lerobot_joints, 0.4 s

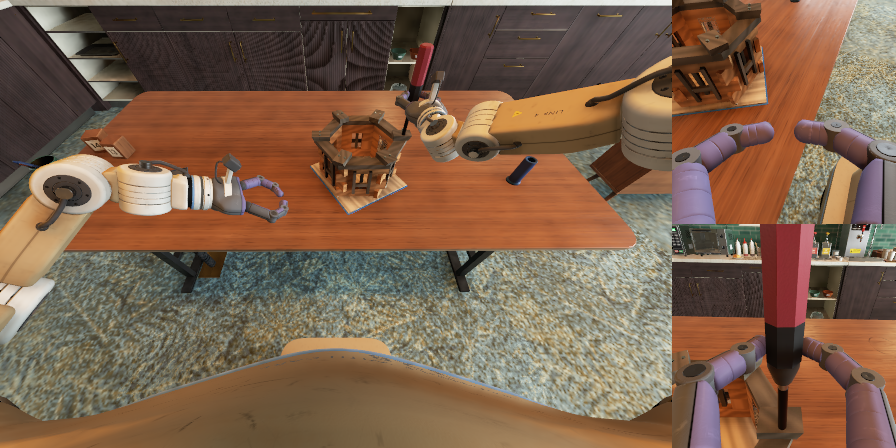R joints 101 18 -135 76 2 -52 -138, 716 -209 298, 99 1 -11, 0 -100 -2, 23, tips 0 -20 146, 0 19 146. L joints 37 44 -29 117 -61 -7 156, 422 113 217, 35 -79 -50, -91 -41 0, 15, tips 0 16 130, 0 -15 130. Torso joints 494. Base. Head 0 55. Camera 94 1 592, 57 0 -82, 0 -100 0
{"right_j1.pos": 101.4, "right_j2.pos": 18.5, "right_j3.pos": -135.4, "right_j4.pos": 76.5, "right_j5.pos": 2.1, "right_j6.pos": -51.6, "right_j7.pos": -138.0, "right_grip.pos": 18, "right_thumb_x.pos": 0.0, "right_thumb_y.pos": -20.1, "right_thumb_z.pos": 145.6, "right_index_x.pos": 0.0, "right_index_y.pos": 19.3, "right_index_z.pos": 145.9, "left_j1.pos": 37.3, "left_j2.pos": 43.6, "left_j3.pos": -29.2, "left_j4.pos": 117.3, "left_j5.pos": -61.4, "left_j6.pos": -7.5, "left_j7.pos": 156.3, "left_grip.pos": 12, "left_thumb_x.pos": 0.0, "left_thumb_y.pos": 16.0, "left_thumb_z.pos": 130.0, "left_index_x.pos": 0.0, "left_index_y.pos": -15.3, "left_index_z.pos": 130.4, "t1.pos": 494.1, "forward.pos": 0.0, "left.pos": 0.0, "turn_left.pos": 0.0, "pan.pos": 0.0, "tilt.pos": 55.1}

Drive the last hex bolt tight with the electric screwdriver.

{"right_j1.pos": 102.3, "right_j2.pos": 19.7, "right_j3.pos": -130.6, "right_j4.pos": 75.0, "right_j5.pos": -1.2, "right_j6.pos": -48.6, "right_j7.pos": -140.1, "right_grip.pos": 6, "right_thumb_x.pos": 0.0, "right_thumb_y.pos": 6.7, "right_thumb_z.pos": 132.7, "right_index_x.pos": 0.0, "right_index_y.pos": -17.9, "right_index_z.pos": 125.9, "left_j1.pos": 37.1, "left_j2.pos": 43.7, "left_j3.pos": -29.1, "left_j4.pos": 117.7, "left_j5.pos": -61.3, "left_j6.pos": -7.6, "left_j7.pos": 156.5, "left_grip.pos": 12, "left_thumb_x.pos": 0.0, "left_thumb_y.pos": 16.0, "left_thumb_z.pos": 130.0, "left_index_x.pos": 0.0, "left_index_y.pos": -15.4, "left_index_z.pos": 130.3, "t1.pos": 494.3, "forward.pos": -0.2, "left.pos": 0.1, "turn_left.pos": 0.0, "pan.pos": 0.1, "tilt.pos": 55.1}
